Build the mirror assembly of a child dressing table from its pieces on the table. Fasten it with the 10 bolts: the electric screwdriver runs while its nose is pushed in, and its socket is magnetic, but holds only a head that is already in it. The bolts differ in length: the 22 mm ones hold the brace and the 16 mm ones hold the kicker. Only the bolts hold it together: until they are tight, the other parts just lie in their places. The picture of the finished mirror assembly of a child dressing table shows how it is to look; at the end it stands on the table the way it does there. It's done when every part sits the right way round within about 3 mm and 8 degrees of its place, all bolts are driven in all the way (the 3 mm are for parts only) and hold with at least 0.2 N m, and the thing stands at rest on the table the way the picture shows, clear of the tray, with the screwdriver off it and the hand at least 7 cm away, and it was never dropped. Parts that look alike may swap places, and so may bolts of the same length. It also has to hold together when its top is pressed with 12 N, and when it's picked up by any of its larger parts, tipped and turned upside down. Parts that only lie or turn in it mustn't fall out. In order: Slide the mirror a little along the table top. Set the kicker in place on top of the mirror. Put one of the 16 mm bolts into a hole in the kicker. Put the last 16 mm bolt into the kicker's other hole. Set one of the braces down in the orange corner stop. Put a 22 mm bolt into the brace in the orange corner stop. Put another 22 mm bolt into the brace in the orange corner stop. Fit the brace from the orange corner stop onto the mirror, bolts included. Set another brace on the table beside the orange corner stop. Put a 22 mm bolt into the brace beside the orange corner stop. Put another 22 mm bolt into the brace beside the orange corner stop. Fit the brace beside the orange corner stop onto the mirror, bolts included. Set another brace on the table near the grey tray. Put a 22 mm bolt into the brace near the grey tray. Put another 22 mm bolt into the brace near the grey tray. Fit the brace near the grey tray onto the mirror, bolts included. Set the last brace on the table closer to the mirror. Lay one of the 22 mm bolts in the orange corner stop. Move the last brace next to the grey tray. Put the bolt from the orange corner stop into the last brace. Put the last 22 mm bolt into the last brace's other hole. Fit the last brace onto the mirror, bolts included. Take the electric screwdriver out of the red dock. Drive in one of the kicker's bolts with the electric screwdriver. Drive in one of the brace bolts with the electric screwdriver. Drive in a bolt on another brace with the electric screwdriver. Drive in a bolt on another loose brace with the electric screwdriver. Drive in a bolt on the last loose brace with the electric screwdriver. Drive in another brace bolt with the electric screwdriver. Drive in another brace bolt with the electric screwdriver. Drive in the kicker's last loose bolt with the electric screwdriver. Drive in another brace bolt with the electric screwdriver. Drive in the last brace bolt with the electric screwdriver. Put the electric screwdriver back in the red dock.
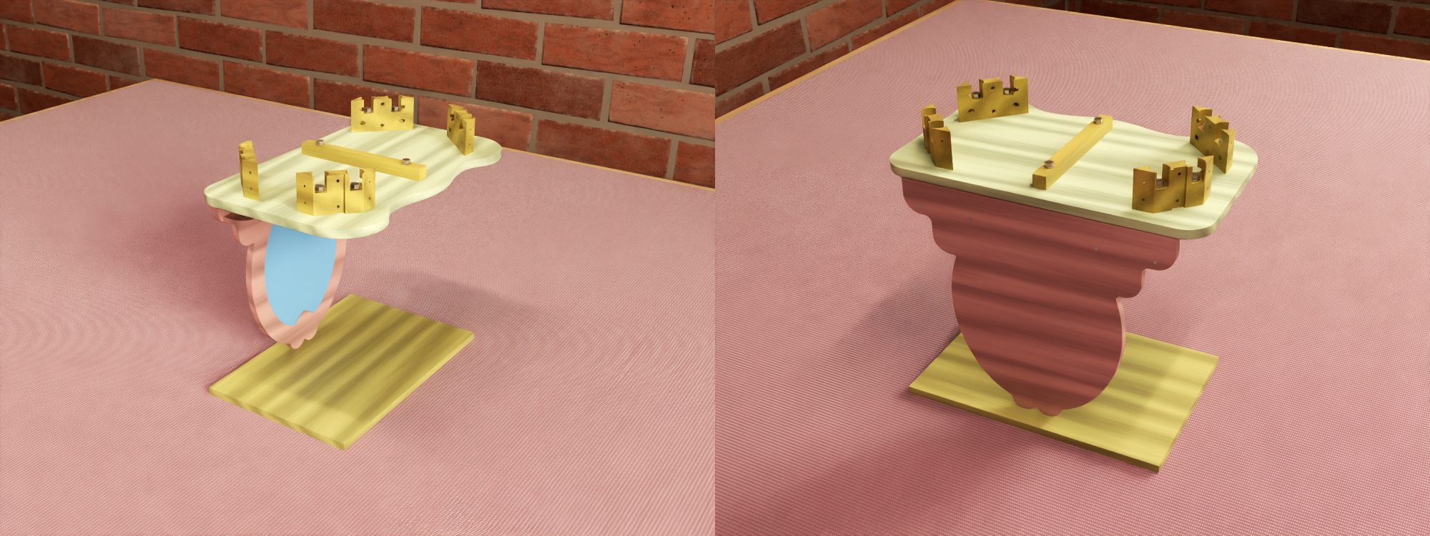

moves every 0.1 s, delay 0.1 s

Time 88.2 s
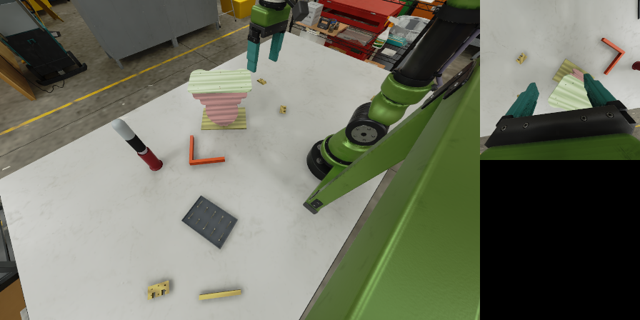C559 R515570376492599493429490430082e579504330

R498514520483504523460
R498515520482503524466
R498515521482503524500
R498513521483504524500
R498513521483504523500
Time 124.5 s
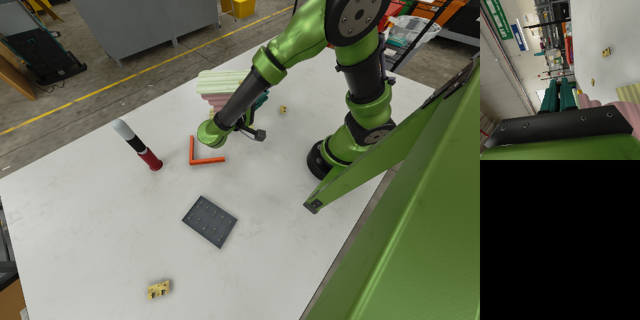C559 R518583362564504577499600496009e533522324

R501510514
R501514505
R500513501
R500509501
R500504500
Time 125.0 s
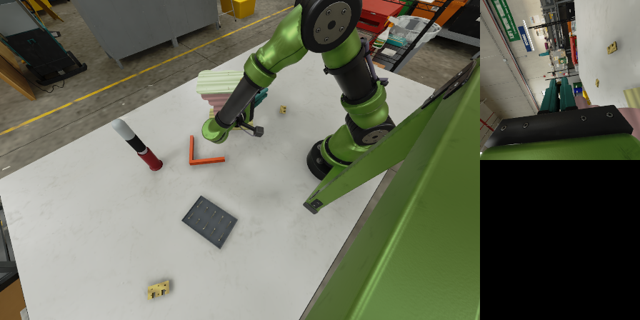C559 R519588369564499576501600500009e529526327

hold
hold
R500500500
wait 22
R500501500
R499502499500501501500
hold
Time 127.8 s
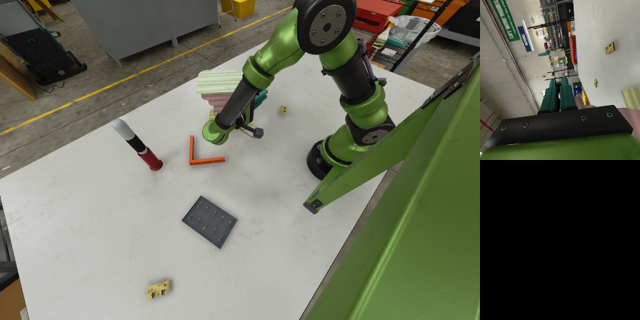C559 R519589369565500576500600500009e528527328

R500501499
R500501500
R500501500500500500515
R500500500500500500512
R500500500
hold
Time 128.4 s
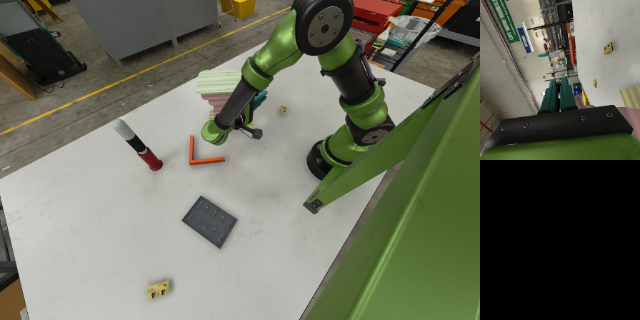C559 R519590369565500576500600500009e528527328

hold
hold
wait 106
R498500498
R495500494
R492500490498500502503
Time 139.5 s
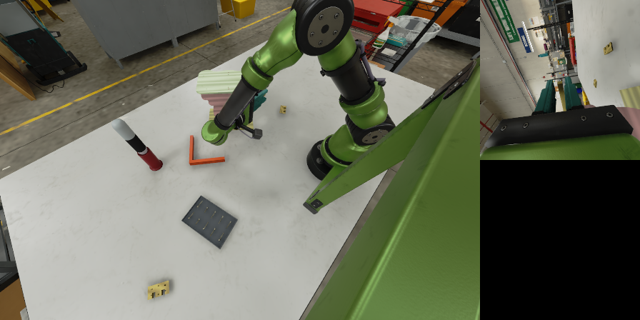C559 R518590369565500576500600500021e528527328

R490501488494500505500
R488501489488499510500
R487500491483500514500
R488497495480500517496
R491494502479500518500
